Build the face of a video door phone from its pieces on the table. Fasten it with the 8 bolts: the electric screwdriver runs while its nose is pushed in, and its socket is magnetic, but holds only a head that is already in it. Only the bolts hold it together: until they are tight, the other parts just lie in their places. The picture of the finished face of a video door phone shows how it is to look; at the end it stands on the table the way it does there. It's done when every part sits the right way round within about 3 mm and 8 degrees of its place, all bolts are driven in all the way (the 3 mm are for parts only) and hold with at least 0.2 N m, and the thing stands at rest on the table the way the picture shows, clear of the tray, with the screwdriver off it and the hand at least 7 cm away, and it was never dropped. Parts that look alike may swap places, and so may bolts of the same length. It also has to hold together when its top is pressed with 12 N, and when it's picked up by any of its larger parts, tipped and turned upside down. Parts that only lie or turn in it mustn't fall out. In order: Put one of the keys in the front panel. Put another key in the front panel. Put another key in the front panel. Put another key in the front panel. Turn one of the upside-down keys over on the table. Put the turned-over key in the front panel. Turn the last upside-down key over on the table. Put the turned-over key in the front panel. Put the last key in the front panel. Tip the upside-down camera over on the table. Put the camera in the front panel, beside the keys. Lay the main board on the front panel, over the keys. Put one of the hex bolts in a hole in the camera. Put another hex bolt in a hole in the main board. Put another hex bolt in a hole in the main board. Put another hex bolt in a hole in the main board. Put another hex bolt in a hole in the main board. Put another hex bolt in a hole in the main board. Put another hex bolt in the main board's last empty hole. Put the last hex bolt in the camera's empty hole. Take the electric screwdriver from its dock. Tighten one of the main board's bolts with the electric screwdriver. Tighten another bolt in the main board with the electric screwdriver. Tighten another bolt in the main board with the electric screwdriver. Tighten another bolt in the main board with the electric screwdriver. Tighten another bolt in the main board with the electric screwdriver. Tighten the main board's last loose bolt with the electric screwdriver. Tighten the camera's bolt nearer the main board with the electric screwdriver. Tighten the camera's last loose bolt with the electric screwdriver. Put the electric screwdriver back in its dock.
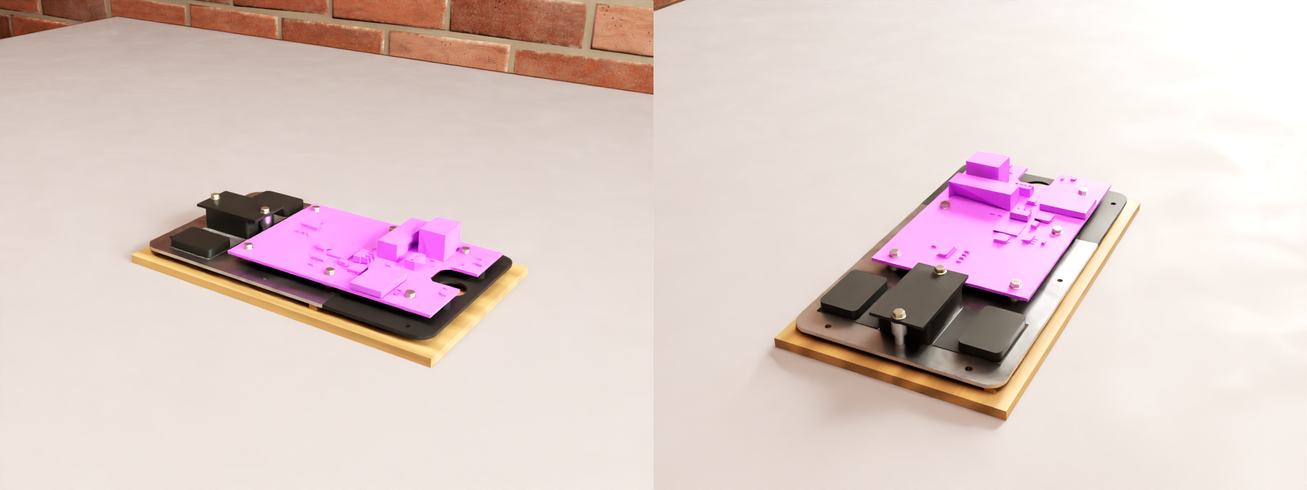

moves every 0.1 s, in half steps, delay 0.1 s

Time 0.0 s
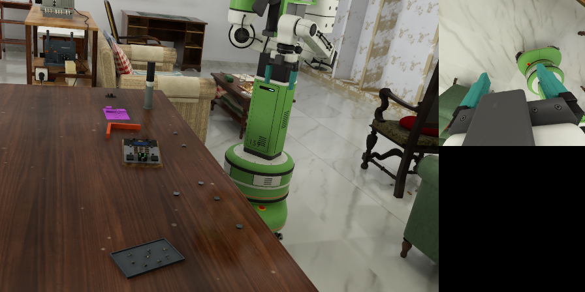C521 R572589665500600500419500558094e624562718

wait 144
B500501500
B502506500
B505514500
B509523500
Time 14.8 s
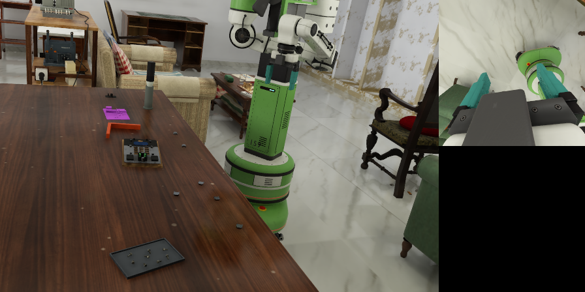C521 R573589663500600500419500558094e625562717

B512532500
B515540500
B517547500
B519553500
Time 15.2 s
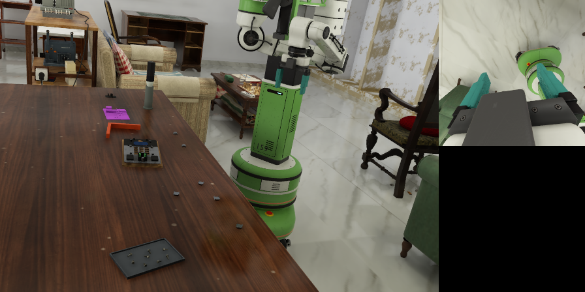C521 R582589649500600500419500558094e633562705

B521558500
B522562500
B523563500
B523563500
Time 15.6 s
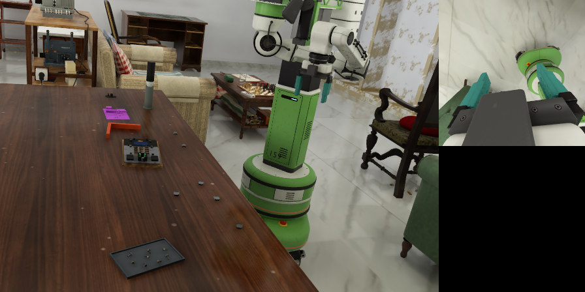C521 R598589627500600500419500558094e649562683

B523561500
B521558500
B519554500
B517548500
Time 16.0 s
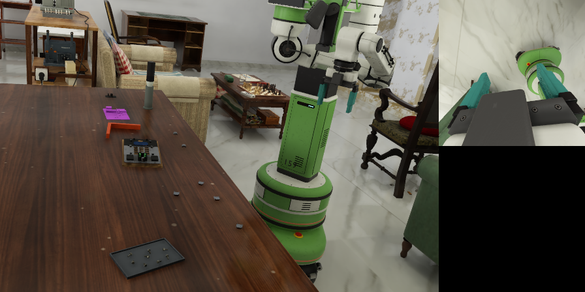C521 R614589604500600500419500558094e665562660

B515540500
B512532500
B509524500
B505515500
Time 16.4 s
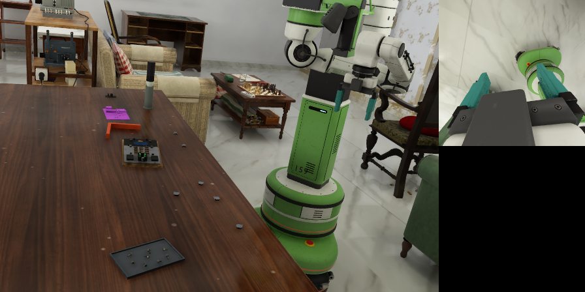C521 R624589589500600500419499558094e676562644

hold
hold
hold
hold
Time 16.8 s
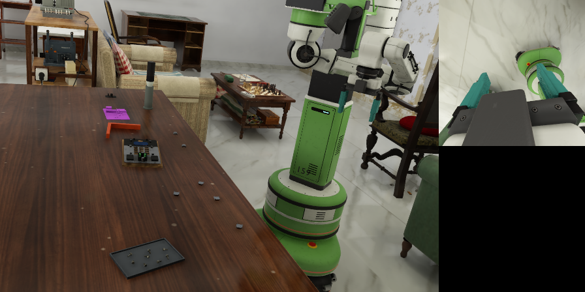C521 R625589587500600500419500558094e678562641

hold
hold
hold
hold
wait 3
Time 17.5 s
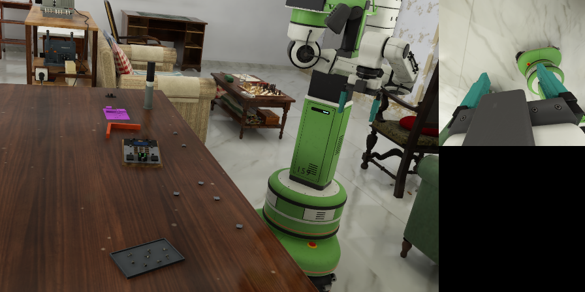C521 R625589587500600500419500558094e678562641

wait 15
R493500499500498500460
R483504496500496500460e500486489
R466510492500494500460e501466480
R447516487500490500460e497446467
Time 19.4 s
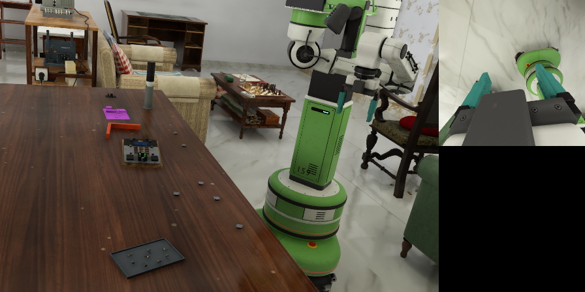C521 R623590587500600500418500557085e678561640

R427520480500486500463e489428448
R413524478500482500500e480434426
R405532479500482500500
R402538478499482503500e457498396
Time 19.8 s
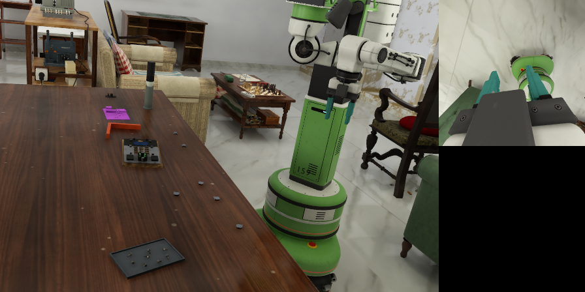C521 R607594582501600501412500547049e676548628

R402538478499480503500
R404534477498480501500e439530395
R403534475500482500500e429564395
R403540475501482502500e420582405
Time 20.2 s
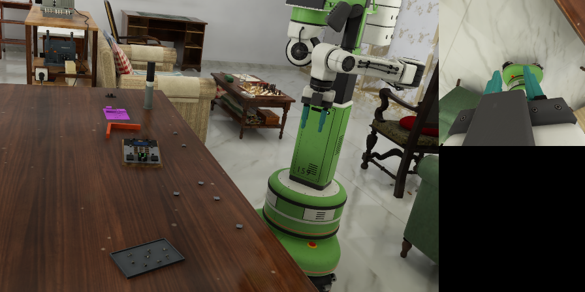C521 R586603577500600500406500534044e665550606

R404540477498482501500
R405544481498480501500
R407546480500480500500
R408546477500482500500
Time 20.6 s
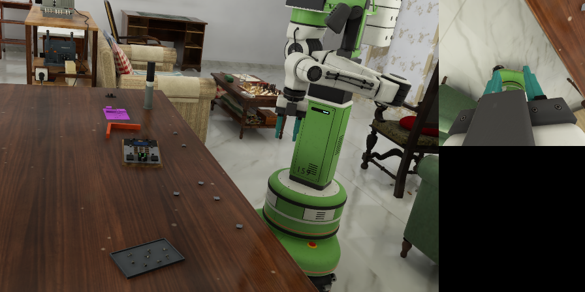C521 R566611572500600500402500520044e648562587

R408546477498484501500
R409546479498482501500
R409550479501482502500
R411552478499482503500
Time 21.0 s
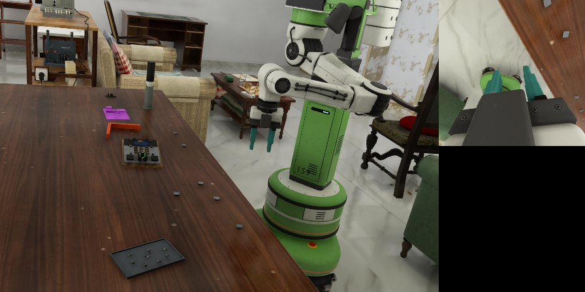C521 R546622568500600500400500507044e630569576

R413552478498482501500
R413552478498484501500e415522479
R413554478498484501500
R415556479498484501500
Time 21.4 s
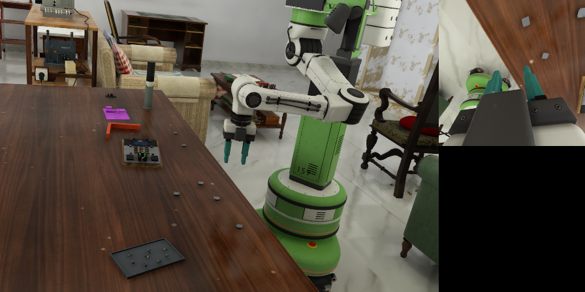C521 R527633563500600500400500495044e611575570

R421552481500484500500
R430546483501486502500
R446534485499490503500
R465522489498492501500
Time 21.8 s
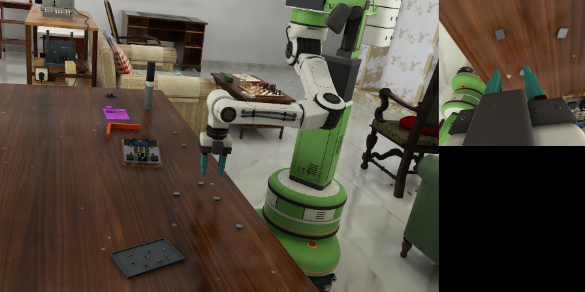C521 R513643559500600501401501484044e594581569

R480512493
hold
hold
R500498500
hold
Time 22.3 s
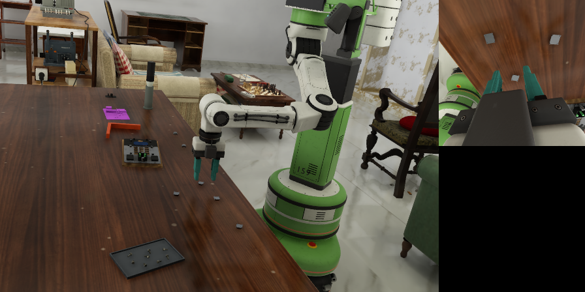C521 R508647558500600500402500481044e589583569

hold
hold
hold
hold
hold
hold
hold
hold
hold
R500500500
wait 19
R501500502500502500483
R500502504500504500500
R499504507500510500500e501496497
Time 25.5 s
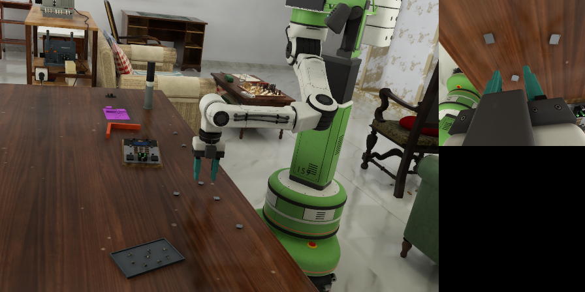C521 R508647558500600500402500482044e589583569

R496506512500516500500
R493508516500522500500
R493512520501528502500
R494516522501532502500
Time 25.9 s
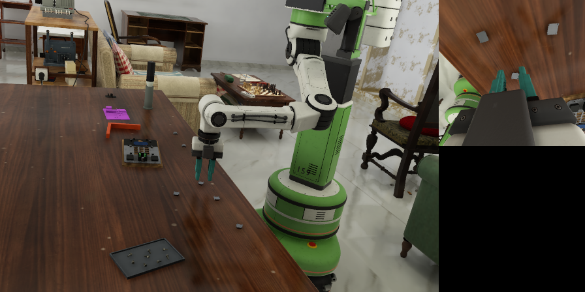C521 R507648561500600500400500495027e588582569

R496516521500530500500
R495516519500526500500
R495516515500520500500e494498500
R498514510500512500500
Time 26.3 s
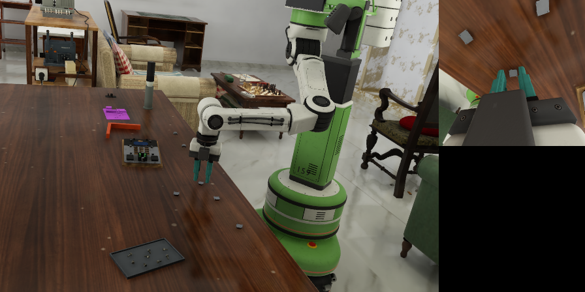C521 R506652565499600500401499516027e588584569

R498512505500506500500
R499510503
R500508500
hold
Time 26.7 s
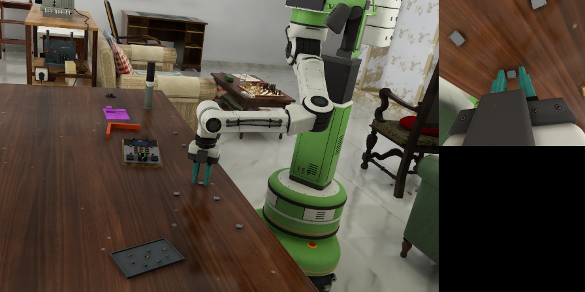C521 R505655566500600500402500520027e587584570

hold
R501500502500500500473
hold
hold
hold
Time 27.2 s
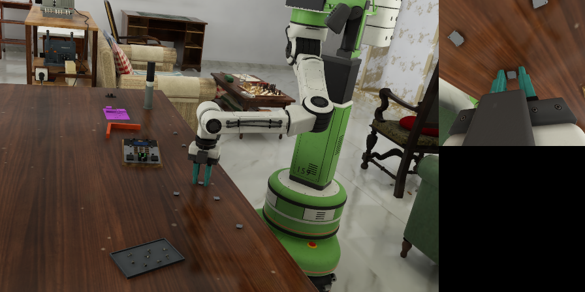C521 R505655566500600500402500520025e587585570

hold
hold
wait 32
R500498500
R500494500
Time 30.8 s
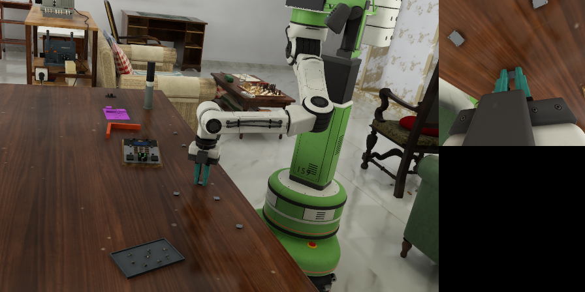C521 R505655566500600500402500520016e587585570

R497486503
R489474509500498500500
R477466518500496500500
R459462532500492500500
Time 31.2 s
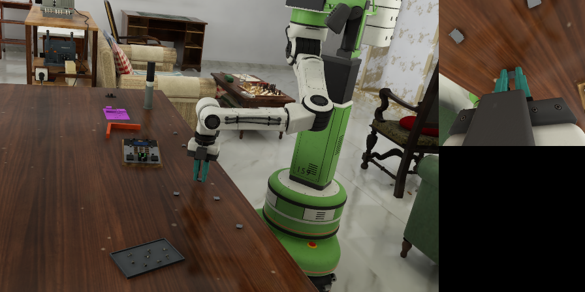C521 R504651567500600500402499519016e586584569

R444462543500488500500
R431470552500486500500e428488504
R423480560500484500500
R418490564500482500500
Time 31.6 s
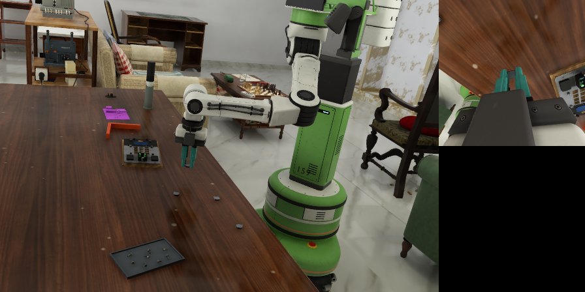C521 R491645577500600500401500510016e575581569

R418496564498482501500e412500523
R416498565498482501500
R416498565500482500500
R416502565501482502500e414498538
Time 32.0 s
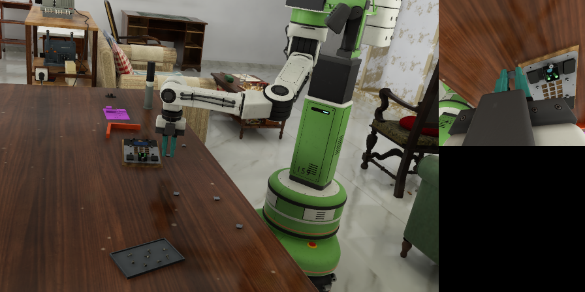C521 R473644590500600500400500497016e556581574

R420504563501484502500
R429506558501486502500
R440510549498486501500
R456510535498490501500
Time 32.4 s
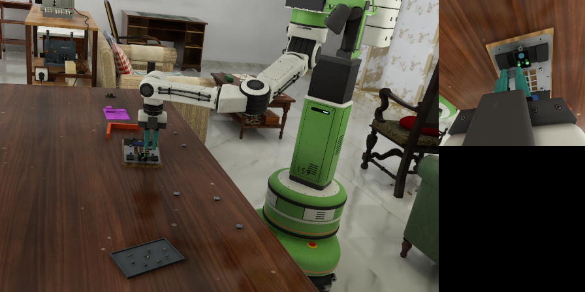C521 R458645602500600500401500486016e538581583

R471506525501494502500
R486502512
hold
hold
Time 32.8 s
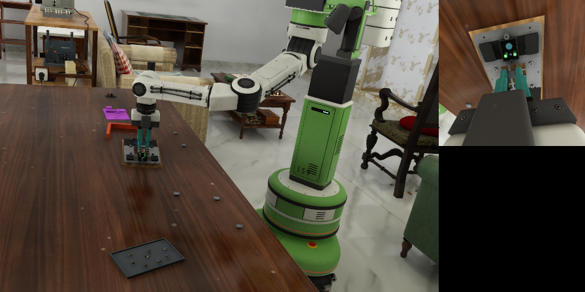C521 R451646607499600500402499481016e532582588

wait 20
R500502500
R500506500
R498510501e495496504
R496516502
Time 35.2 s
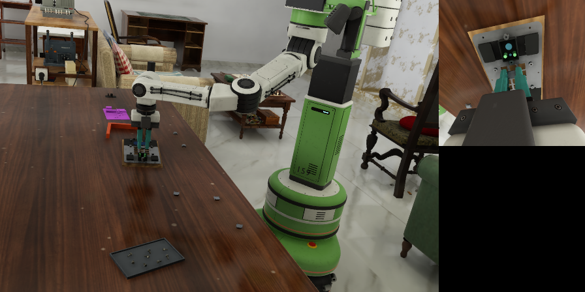C521 R451647607499600500402499481016e532582588

R496520502
R498520501
R500514500
R500510500
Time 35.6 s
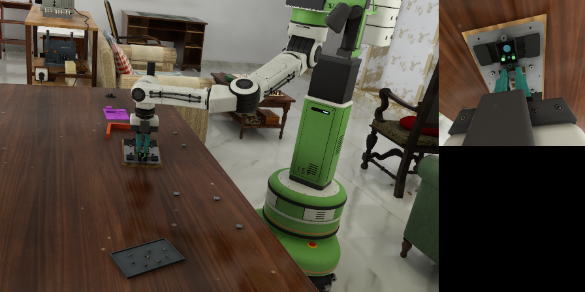C521 R451651607499600500402499481016e531583589

R500508500
R500504500
R500502500
hold
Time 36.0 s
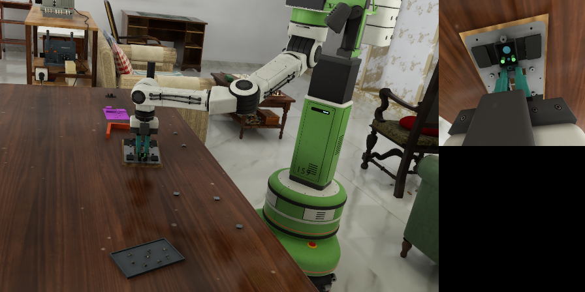C521 R451653607499600500402499481016e531584590

hold
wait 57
R501500502499500498514
R501500502499500498505
hold
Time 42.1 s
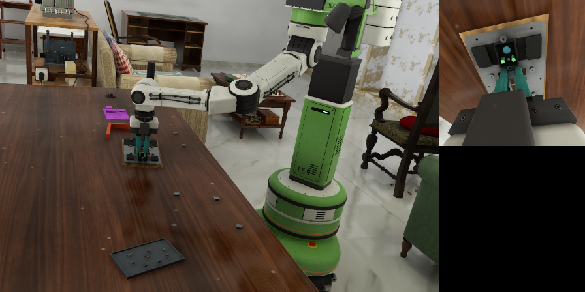C521 R451653607500600500402500481016e531584590

hold
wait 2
R500498500
R500494500
R501488497
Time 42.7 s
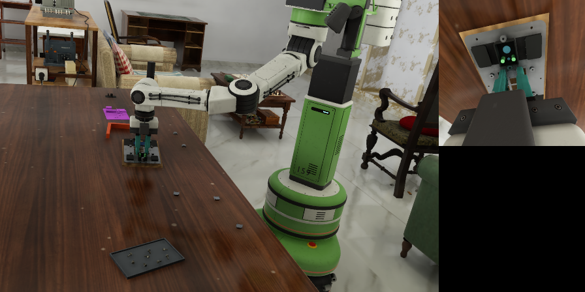C521 R451653608500600500402500481021e531584590

R509478490
R520472481501500502523
R534468467
R544470456500500500500e546488459
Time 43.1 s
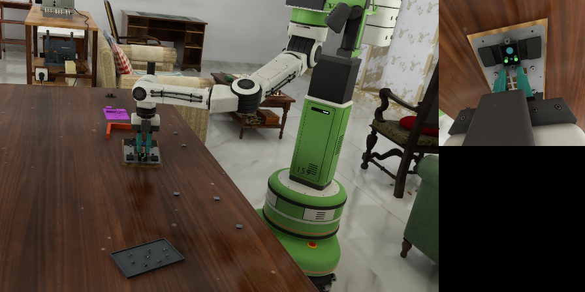C521 R453649605499600500402499481021e533583588

R556476442
R565484432
R572492429e574498459
R572498429
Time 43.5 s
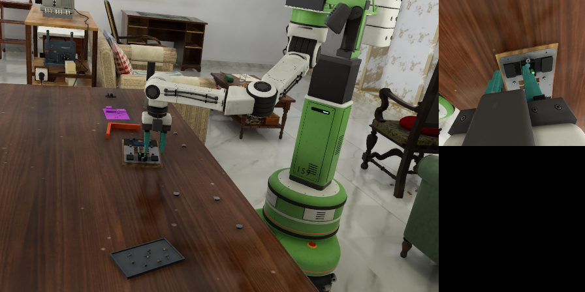C521 R462644596499600500402499481041e546581579

R572500427
R572500427
R572498427e573496477
R572498429
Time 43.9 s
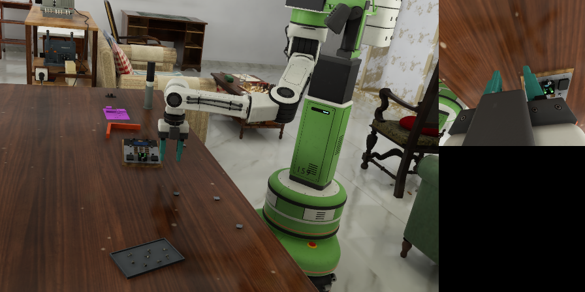C521 R480644578499600500402499481044e562582572

R572498429
R571498430e566492488
R570498428
R570500428
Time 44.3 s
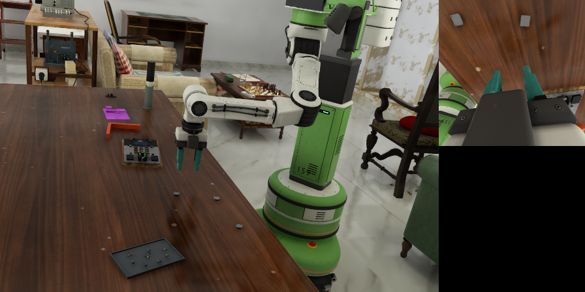C521 R495643563499600500402499481044e577581569

R571506430
R569508431e553494498
R561510438
R550512449
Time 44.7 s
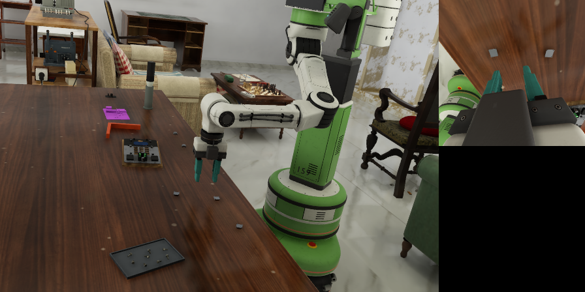C521 R510644548499600500402499481044e590580568

R535510464
R524508475
R512504488
hold
